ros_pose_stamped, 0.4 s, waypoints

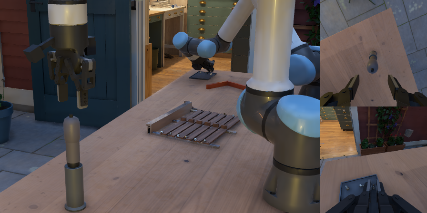R 584 -715 39, -30 -76 -58, -95 31 8, 10. L 511 643 256, 0 0 -100, 92 -39 0, 63. Camera 13 1418 513, 35 -89 -29, -93 -37 1
right_pose: {position: {x: 0.5844, y: -0.7151, z: 0.0390}, orientation: {x: 0.538, y: -0.709, z: 0.238, w: 0.389}}
right_gripper: {position: 0.0102}
left_pose: {position: {x: 0.5112, y: 0.6426, z: 0.2556}, orientation: {x: -0.834, y: -0.552, z: 0.001, w: 0.002}}
left_gripper: {position: 0.0626}

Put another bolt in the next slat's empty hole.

right_pose: {position: {x: 0.5819, y: -0.7179, z: 0.0242}, orientation: {x: 0.538, y: -0.709, z: 0.238, w: 0.389}}
